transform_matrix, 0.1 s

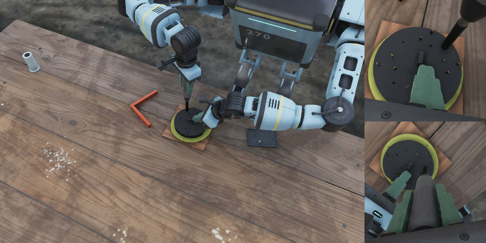R 451 -199 192, 0 0 -100, -54 -84 0, 31. L 472 -148 57, 0 -67 -74, -100 0 0, 0. Base. Camera 1141 148 1068, -51 -27 -82, -44 90 -3
right matrix: 0.845 -0.535 0.005 0.451 -0.535 -0.845 -0.004 -0.199 0.006 0.001 -1.000 0.192; gripper: 0.031
left matrix: -0.003 -1.000 0.004 0.472 -0.744 0.000 -0.668 -0.148 0.668 -0.005 -0.744 0.057; gripper: 0.000
base: 0.000 0.000 0.000

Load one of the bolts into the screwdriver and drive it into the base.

right matrix: 0.845 -0.535 0.004 0.450 -0.535 -0.845 -0.004 -0.200 0.006 0.001 -1.000 0.190; gripper: 0.000
left matrix: -0.003 -1.000 0.004 0.471 -0.744 0.000 -0.668 -0.148 0.668 -0.005 -0.744 0.052
